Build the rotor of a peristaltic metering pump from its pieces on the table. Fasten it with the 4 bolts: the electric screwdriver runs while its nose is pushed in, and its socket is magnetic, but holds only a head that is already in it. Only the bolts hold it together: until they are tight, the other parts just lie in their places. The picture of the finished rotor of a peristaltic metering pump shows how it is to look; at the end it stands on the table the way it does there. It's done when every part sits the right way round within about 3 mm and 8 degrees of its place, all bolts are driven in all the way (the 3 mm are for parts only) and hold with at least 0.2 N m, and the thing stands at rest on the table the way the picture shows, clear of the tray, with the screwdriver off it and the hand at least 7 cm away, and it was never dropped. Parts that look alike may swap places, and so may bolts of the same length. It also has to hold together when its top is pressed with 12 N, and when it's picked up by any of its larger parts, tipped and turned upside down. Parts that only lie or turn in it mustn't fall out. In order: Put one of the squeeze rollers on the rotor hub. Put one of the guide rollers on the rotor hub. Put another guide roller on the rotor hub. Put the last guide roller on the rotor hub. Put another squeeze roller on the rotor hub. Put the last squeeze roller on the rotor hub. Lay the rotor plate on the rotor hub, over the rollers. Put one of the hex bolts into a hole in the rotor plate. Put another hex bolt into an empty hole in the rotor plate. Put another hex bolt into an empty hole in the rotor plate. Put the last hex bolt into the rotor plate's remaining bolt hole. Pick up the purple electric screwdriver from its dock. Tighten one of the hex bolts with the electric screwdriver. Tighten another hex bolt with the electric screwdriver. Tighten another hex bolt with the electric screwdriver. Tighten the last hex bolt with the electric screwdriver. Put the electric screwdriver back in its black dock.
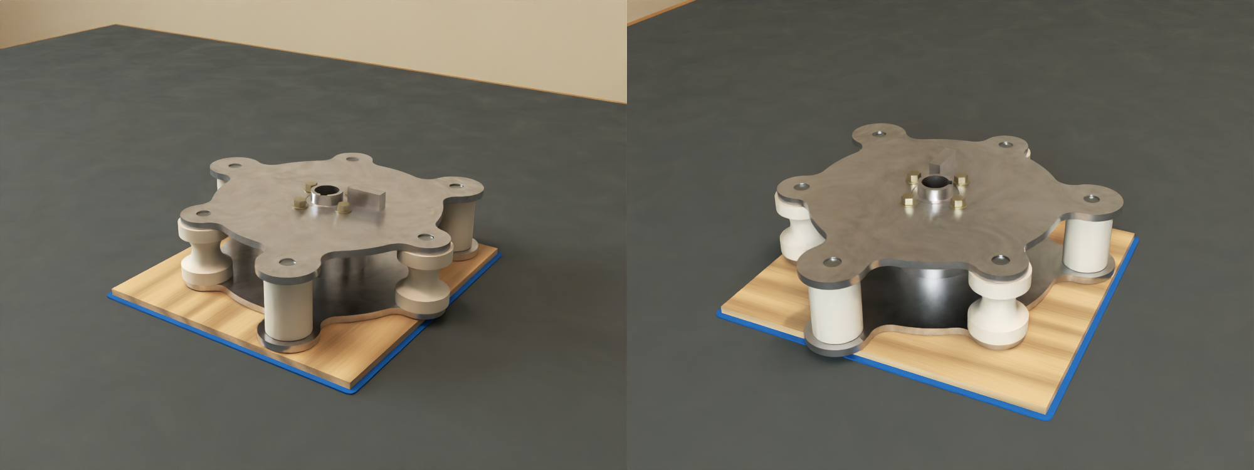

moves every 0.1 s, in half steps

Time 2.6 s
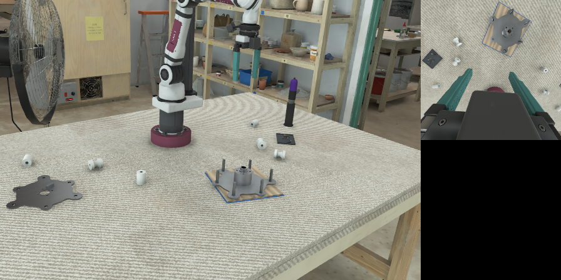C522 R535584591501600500424501435080

hold
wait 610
R496504494
R490512487500500500494
R480526475
R468538462500500500491
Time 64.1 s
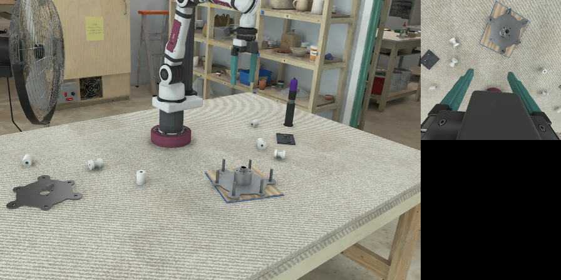C522 R533587588501600500424501435074

R455548450
R446558440
R438564438
R433566440497500501496
R430564443
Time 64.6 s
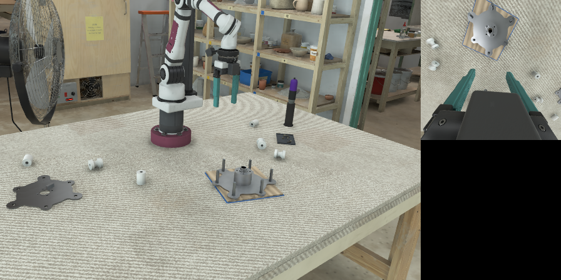C522 R519602573502600501424502435067

R427564446
R423564449
R419564454499500502496
R418564457
R416564461
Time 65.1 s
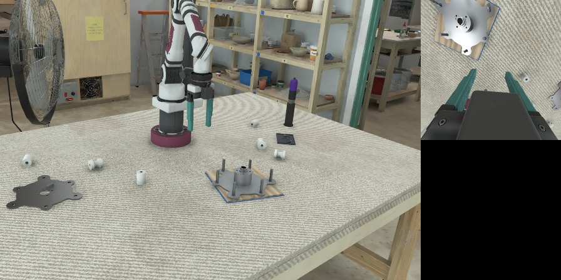C522 R496621560502600501424502435063

R414564467
R413564471497500501496
R412564477
R411562481497500503497
R410562484
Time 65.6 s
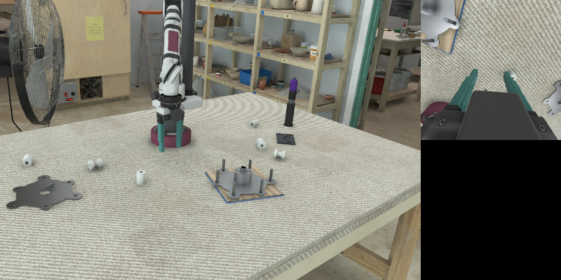C522 R473638553502600500424502435056

R408564488499500502496
R415558493
R424550496
R441538498
R460526499
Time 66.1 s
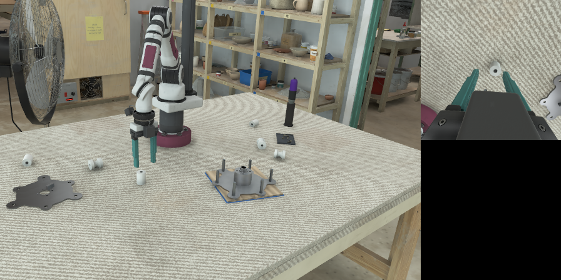C522 R454651552502600501424502435052

R478514500
R492506499499500502503
R498502499
hold
R500500500499500502495
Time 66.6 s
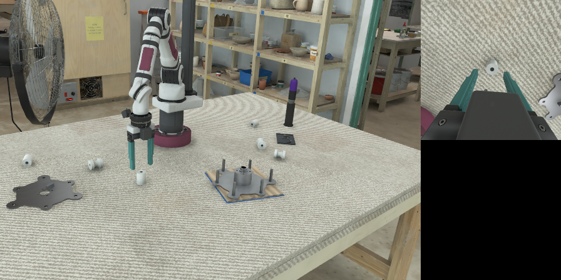C522 R452653552501600500424501435055

hold
hold
R500500500500500500505
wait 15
R500502500
R500508500
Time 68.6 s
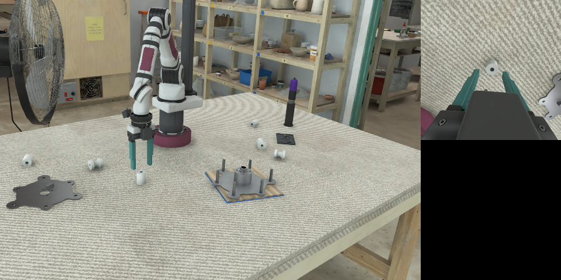C522 R452653552500600500424500435050

R499518497
R500530496
R500538496
R499538497
R501536498
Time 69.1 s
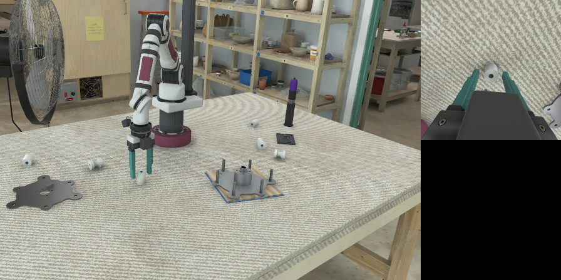C522 R452661551501600500424501435050

R501530498
R500524500
R500516500
R500508500
hold
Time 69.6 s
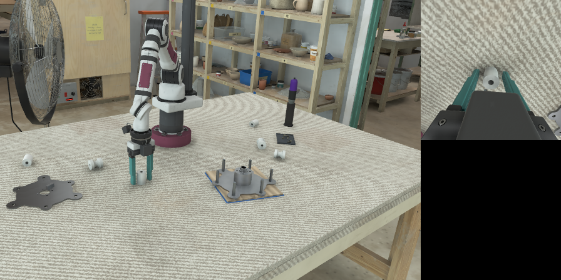C522 R452666551500600500424500435050

R500502500
R500500500500500500470
R500500500
hold
hold
hold
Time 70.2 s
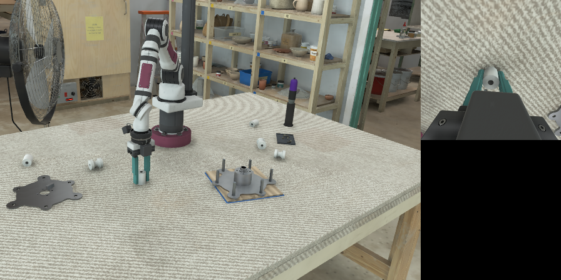C522 R452666551500600500424500435029

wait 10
R500496500
R500490500
R504482500
R517472500
R532466500500502500500
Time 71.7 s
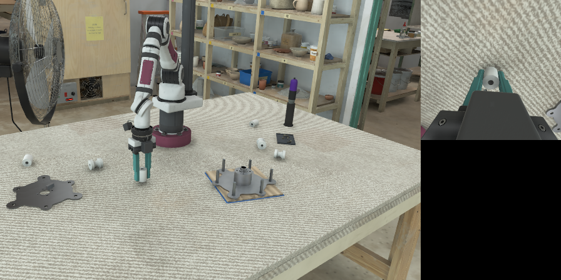C522 R453663551500600500424500435029

R553466501501506498500
R573470505501508498500
R591474509501510498500
R600478513501510498500
R604482519501510498500
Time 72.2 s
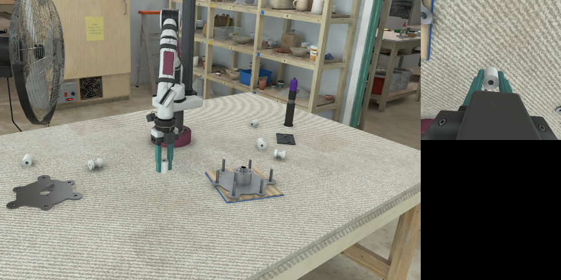C522 R473655553500600500419500441029

R604482525501510498500
R601480533501510498500
R597480538501510496500
R595480543501510496500
R593482549501510496500
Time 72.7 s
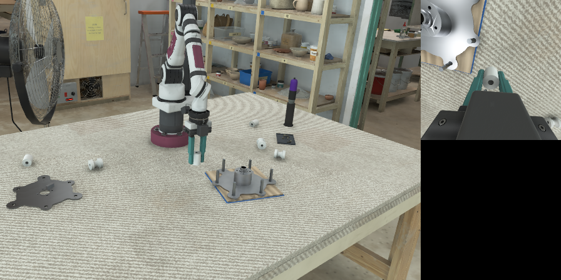C522 R499650561500600499414499449029

R589484554503512499500
R582486553503510499500
R567494548501508496500
R551502539501506496500
R535510526
